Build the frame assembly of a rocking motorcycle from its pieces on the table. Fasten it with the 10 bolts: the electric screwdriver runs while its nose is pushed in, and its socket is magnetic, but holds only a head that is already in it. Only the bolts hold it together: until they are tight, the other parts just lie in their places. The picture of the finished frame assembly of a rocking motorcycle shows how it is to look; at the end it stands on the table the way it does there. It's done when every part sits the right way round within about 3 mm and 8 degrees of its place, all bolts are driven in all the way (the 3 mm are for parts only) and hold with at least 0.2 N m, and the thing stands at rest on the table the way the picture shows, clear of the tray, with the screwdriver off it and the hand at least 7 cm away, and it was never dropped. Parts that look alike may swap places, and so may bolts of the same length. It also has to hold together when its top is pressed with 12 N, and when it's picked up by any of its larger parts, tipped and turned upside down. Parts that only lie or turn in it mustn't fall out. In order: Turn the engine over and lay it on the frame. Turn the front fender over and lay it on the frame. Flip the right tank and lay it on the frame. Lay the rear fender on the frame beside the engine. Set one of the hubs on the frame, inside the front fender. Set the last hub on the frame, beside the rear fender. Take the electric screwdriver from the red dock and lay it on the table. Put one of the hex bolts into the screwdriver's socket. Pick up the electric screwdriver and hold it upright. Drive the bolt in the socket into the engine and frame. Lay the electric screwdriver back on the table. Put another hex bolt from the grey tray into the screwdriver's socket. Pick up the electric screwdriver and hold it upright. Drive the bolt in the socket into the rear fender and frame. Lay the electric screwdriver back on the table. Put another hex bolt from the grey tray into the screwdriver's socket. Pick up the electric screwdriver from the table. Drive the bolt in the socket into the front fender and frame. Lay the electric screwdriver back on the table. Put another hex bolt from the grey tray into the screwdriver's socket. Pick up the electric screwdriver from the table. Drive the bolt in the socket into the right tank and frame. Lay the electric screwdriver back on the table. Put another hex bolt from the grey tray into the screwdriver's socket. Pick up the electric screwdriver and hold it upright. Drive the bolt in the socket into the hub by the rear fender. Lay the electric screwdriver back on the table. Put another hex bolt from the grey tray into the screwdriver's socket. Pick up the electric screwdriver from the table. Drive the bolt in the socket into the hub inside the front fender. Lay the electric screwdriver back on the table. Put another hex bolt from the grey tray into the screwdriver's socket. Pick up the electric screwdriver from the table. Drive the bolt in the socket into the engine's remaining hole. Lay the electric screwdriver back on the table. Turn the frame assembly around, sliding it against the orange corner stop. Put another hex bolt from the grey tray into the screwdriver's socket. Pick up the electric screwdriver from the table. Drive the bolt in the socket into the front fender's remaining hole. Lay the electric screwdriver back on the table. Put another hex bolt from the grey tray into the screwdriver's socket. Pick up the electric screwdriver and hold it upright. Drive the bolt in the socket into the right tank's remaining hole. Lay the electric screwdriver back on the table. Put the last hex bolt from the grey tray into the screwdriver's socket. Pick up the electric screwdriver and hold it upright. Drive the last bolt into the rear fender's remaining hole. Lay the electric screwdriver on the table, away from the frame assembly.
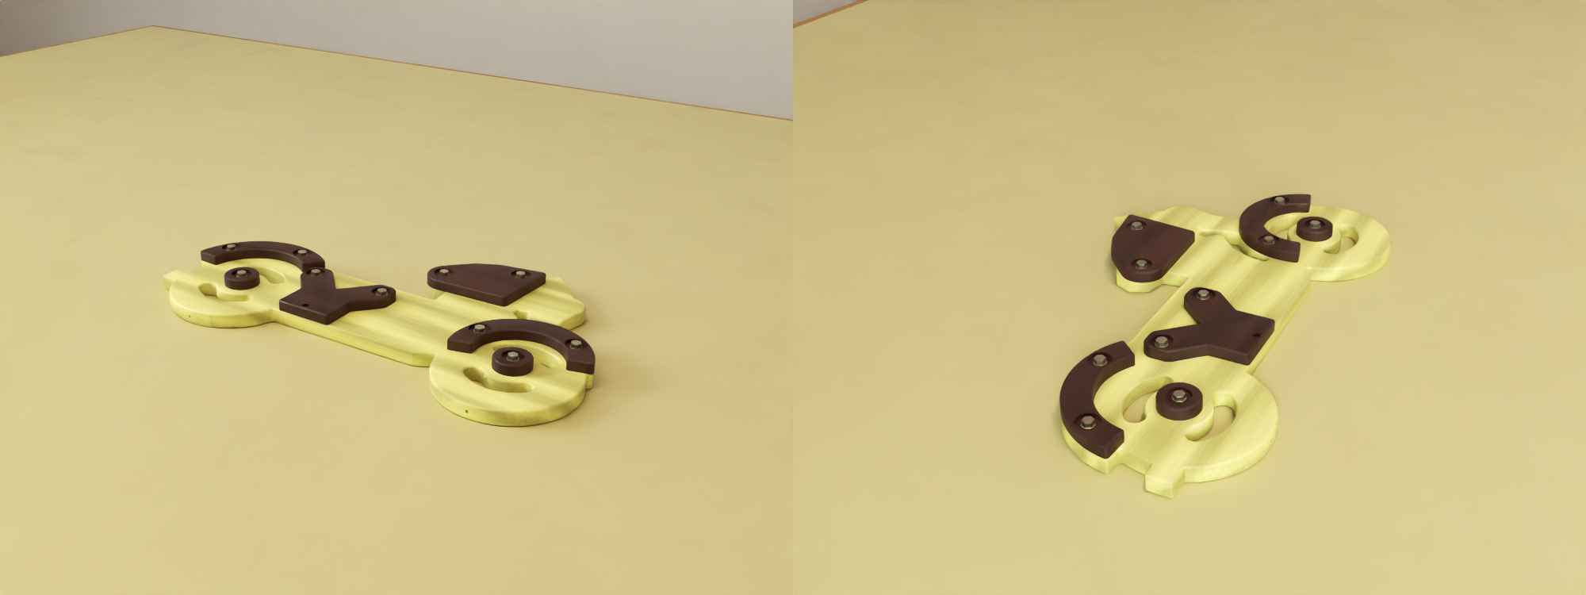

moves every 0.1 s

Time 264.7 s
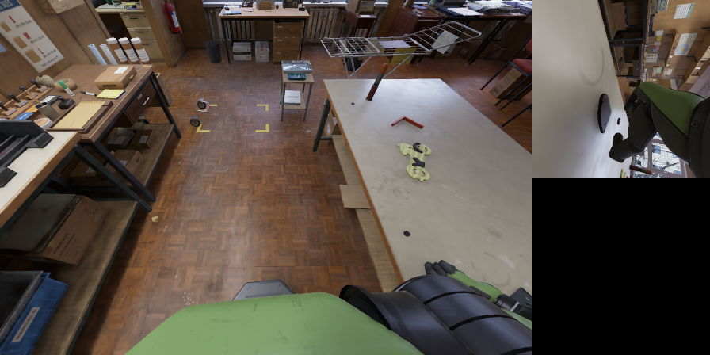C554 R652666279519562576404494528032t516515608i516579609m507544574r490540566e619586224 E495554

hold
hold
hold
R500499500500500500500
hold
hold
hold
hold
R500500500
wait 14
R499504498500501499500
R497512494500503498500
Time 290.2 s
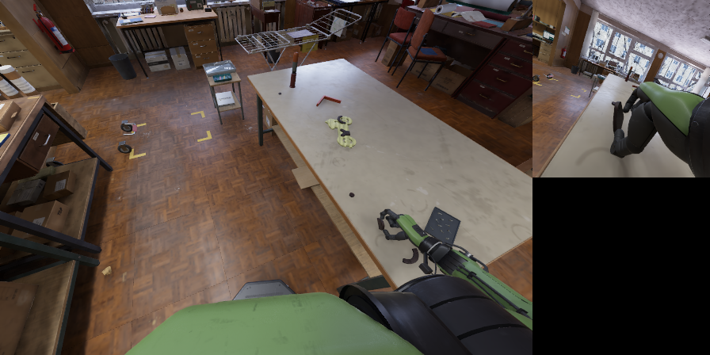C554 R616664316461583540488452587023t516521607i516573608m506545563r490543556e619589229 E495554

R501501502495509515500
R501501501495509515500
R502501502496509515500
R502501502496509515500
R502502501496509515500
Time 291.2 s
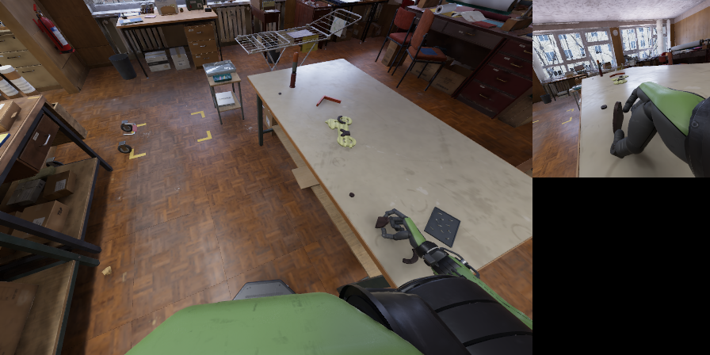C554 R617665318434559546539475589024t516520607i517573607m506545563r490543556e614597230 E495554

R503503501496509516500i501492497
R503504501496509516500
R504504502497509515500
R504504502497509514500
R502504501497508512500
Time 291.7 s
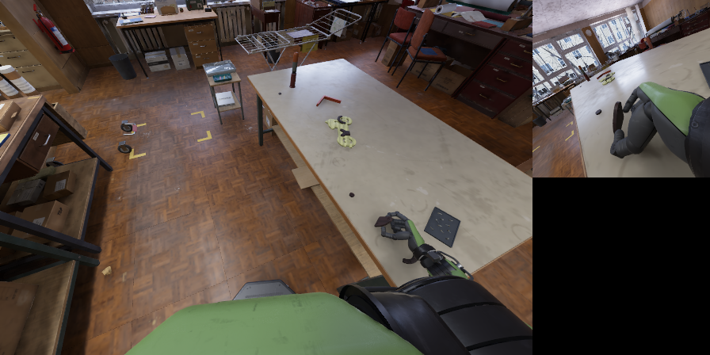C554 R619666319427543554557495582024t516520607i517573607m506545563r490543556e611601230 E495554

R503504500498506509500
R505504497498503504500
R507505495498501500500
R506503496498500497500
R503502497497500496500
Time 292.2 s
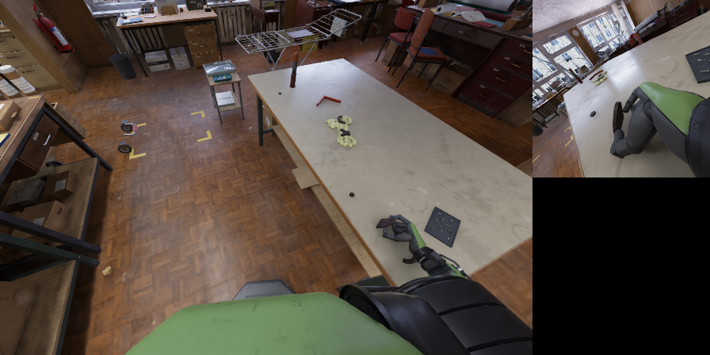C554 R622668318428540556562501578024t516520607i517573607m506545563r490543556e610602230 E495554

R501501499497500496500
R501500499497500496500
R501501499497499496500
R501501498497499496500
R501501499497500496500t501505499i500497500
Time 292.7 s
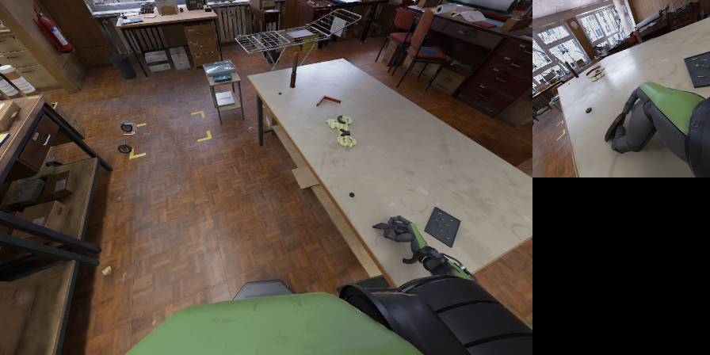C554 R622669317430548553561501579013t516527605i518565604m506545563r490543556e612599229 E495554

R501501499497500496500t501504499i500498501
R499499500501500501500i500498501
Rt501504499i500497500
Rt501504500i500496500
Rt501504500i501496500
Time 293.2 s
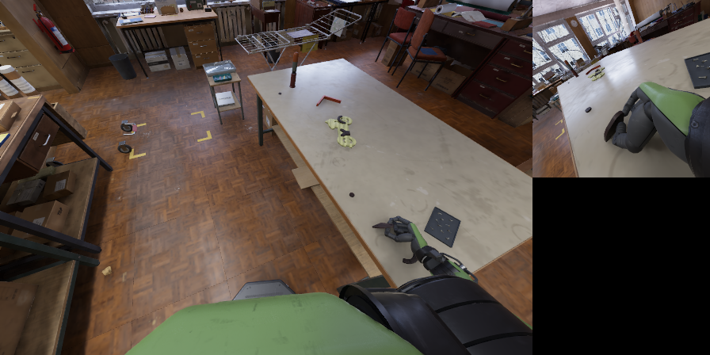C554 R622669317431549553561501579005t517533604i518561605m506545563r490543556e613598229 E495554

Rt501504500i501496500
Rt500504499i500496499
Rt500504499
Rt500504500i500497500
Rt500503500i500497500
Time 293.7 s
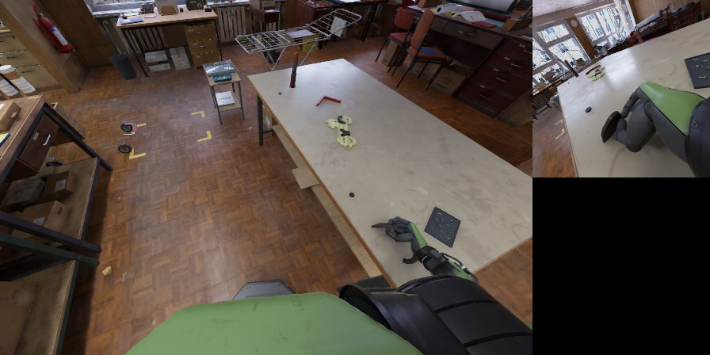C554 R622669317431549553561501579000t518539604i519556605m506545563r490543556e613598229 E495554

Rt500503500i500497500
Rt500503499i500497499
Rt500503499i500497499
Rt500503499i500497499
Ri500497500
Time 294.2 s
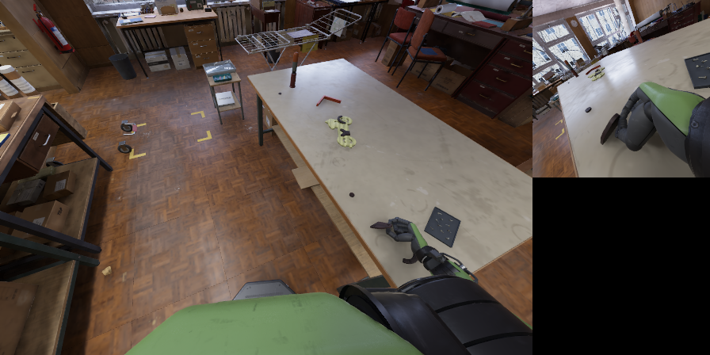C554 R622669317431549553561501579000t518541604i519553605m506545563r490543556e613598229 E495554

Rt501503499
Rt501504499i501496499
hold
hold
Rt500505498i500496499
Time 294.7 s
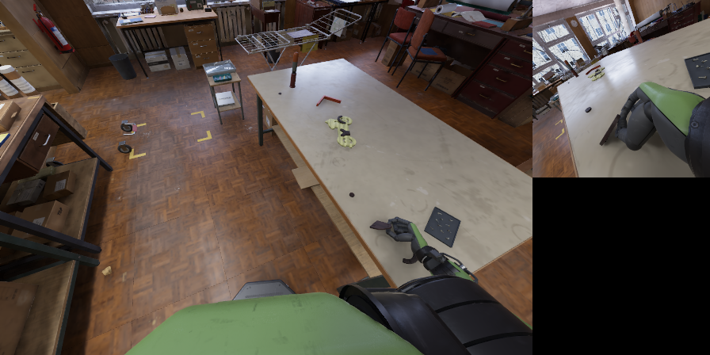C554 R622669317431549553561501579000t518542605i520553606m506545563r490543556e613598229 E495554

hold
Ri500495498
Rt501506497i501495498
hold
hold
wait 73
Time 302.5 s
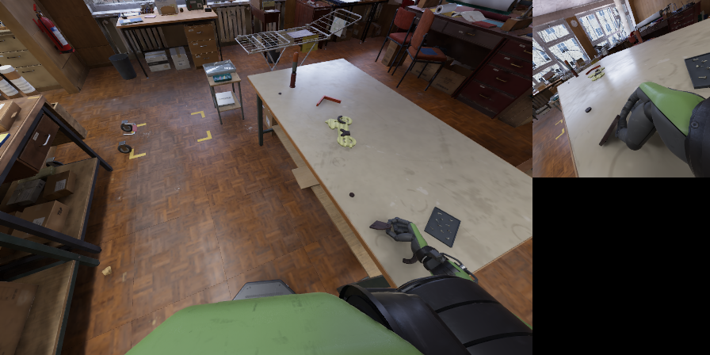C554 R622669317431549553561501579000t518542606i519552607m506545563r490543556e613598229 E495554

hold
hold
hold
hold
hold
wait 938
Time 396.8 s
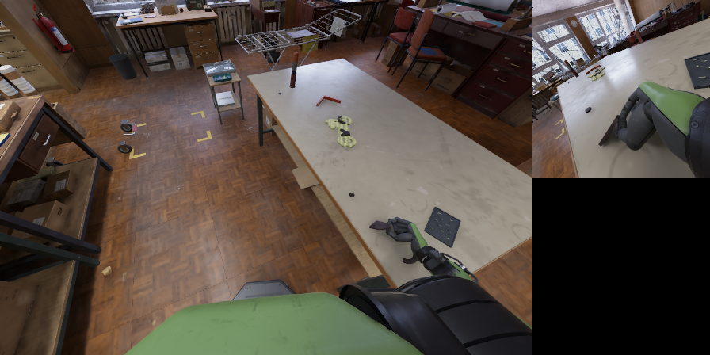C554 R622669317431549553561501579000t518542606i519552607m506545563r490543556e613598229 E495554

hold
hold
hold
hold
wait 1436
R501497502500499500500t501505497
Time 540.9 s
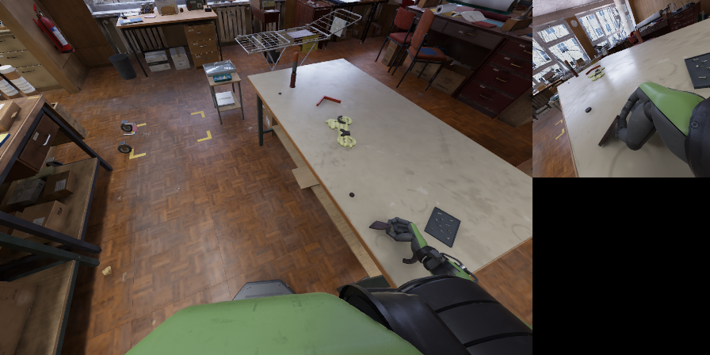C554 R622669317431549553561501579000t518542606i519552607m506545563r490543556e613598229 E495554

R504489507501497498500t500498499i499503499m500499504r500499503
R508481515502496495500t499488501i498512501m500500507r500499505
R513479525503498491500t499486500i498515501m500499509r500496508
R518481533504501487500t499488500i498513501r500498507
R521486537504505486500t500492501m500499504r500499505
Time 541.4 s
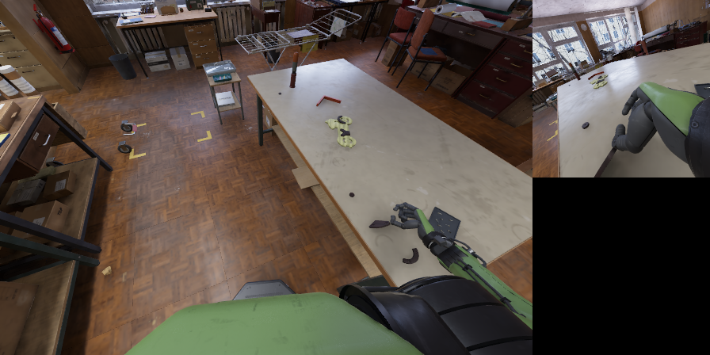C554 R629660329437556554559489580013t517528605i517568608m506543572r490539564e616594234 E495554

R523490537503509486500m500500502
R523492537502511486500
R524492536501512486500t500499500
R524491534501512487500
R524489533500512487500
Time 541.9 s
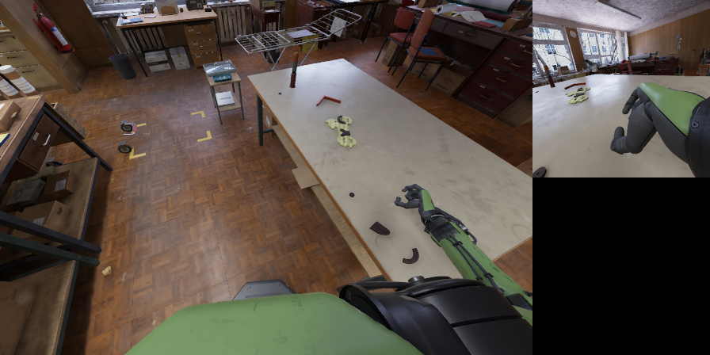C554 R642656347464566566568471567017t517525606i517569608m506543574r490540566e614597243 E495554

R525487533499513487500
R525484532498513488500
R524483531497514489500
R524481530496514489500
R524479528495514490500
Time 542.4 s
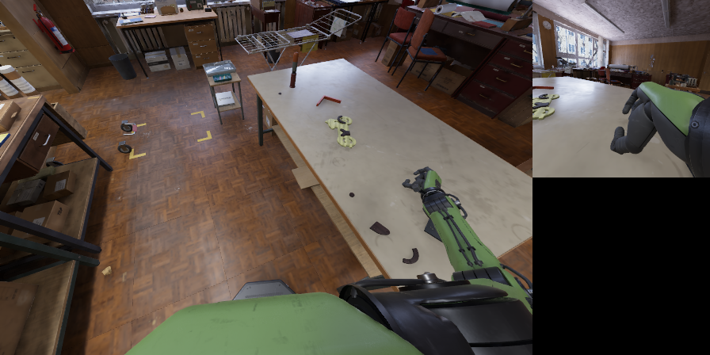C554 R654648362492574567575460553017t517525606i517569608m506543574r490540566e611600256 E495554

R523477525493515492500
R521475523492515493500
R519473522491514494500
R517472519490514496500
R513471515488513498500
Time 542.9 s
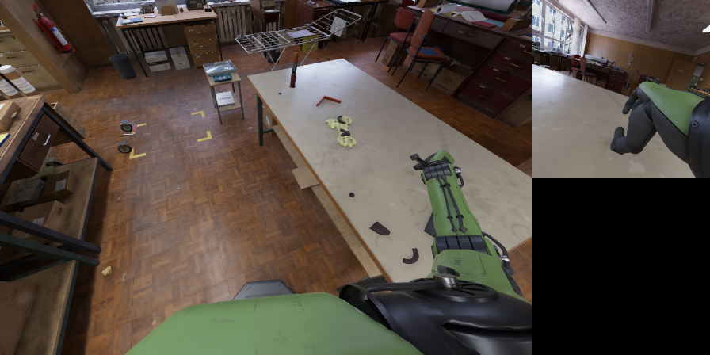C554 R666635374518583552583458538017t517525606i517569608m506543574r490540566e607597272 E495554

R509470512487512501500
R506469508487511503500
R501467506487510505500
R496467503486508507500
R492465501485506508500
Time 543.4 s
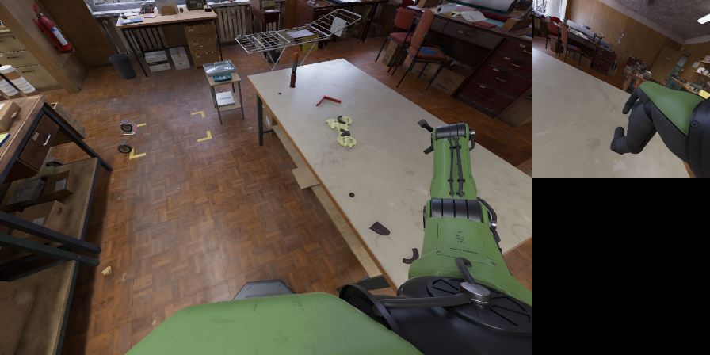C554 R666619377518595527591474531017t517525606i517569608m506543574r490540566e603588289 E495554

R488465499486503509500
R484464498486501510500
R483467496487500511500
R484471496490499510500
R487479496493498507500
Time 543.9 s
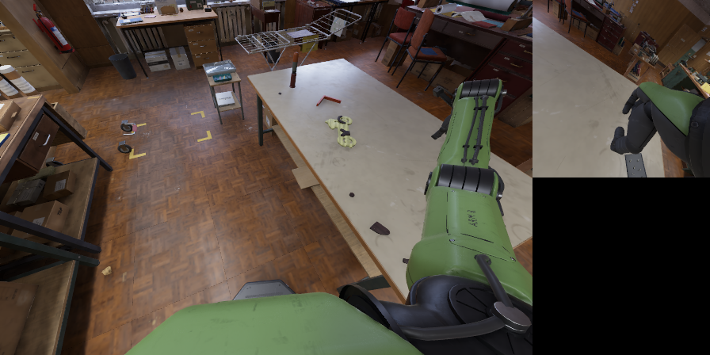C554 R658602376501600506594497534017t517525606i517569608m506543574r490540566e601574300 E495554

R493489498496499504500
hold
hold
R500500500
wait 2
B500500502
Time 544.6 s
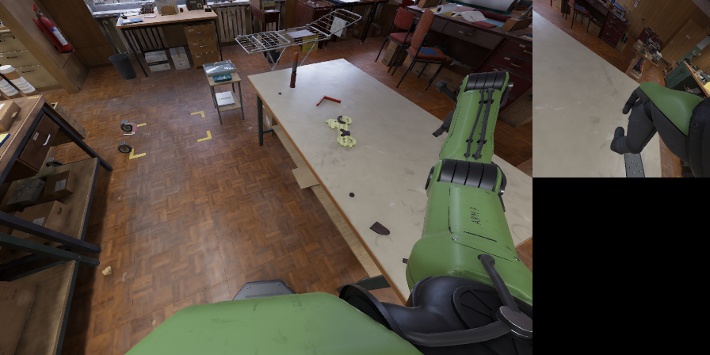C554 R657601375498600504594500535017t517525606i517569608m506543574r490540566e600572302 E495554

R496500503500499500500 B500500509
R489500509501497500500 B500500520
R478500516501495500500 B500500533
R470500521501494501500 B500500544
R468501522502493501500 B500500554
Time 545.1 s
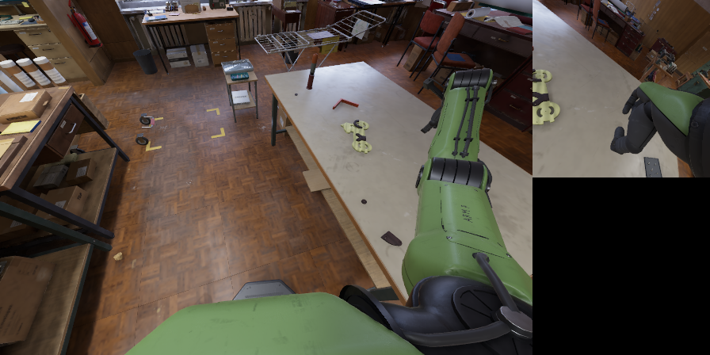C554 R648601382497600506591501541017t517525606i517569608m506543574r490540566e598573302 E495554

R470500521502494501500 B500500562
R474500518502494501500 B500500570
R477500515501495501500 B500500576
R480500513501496501500 B500500579
R484499510501497501500 B500500581
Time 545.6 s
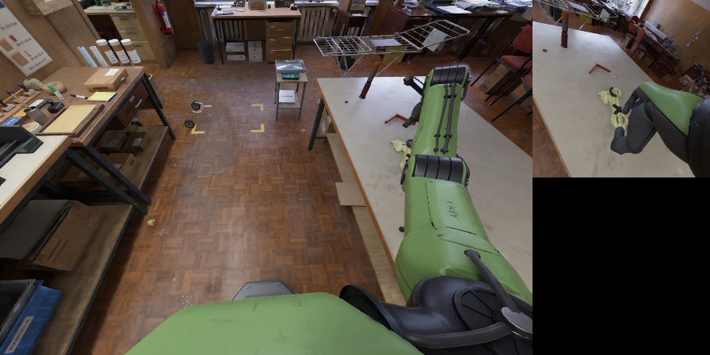C554 R636601390495600508587501550017t517525606i517569608m506543574r490540566e594575305 E495554

R490499506 B500500581
R496500503500499500500 B500500580
R501500500 B500500575
R507499496500501500500 B500500569
R512499491500503499500 B500500562
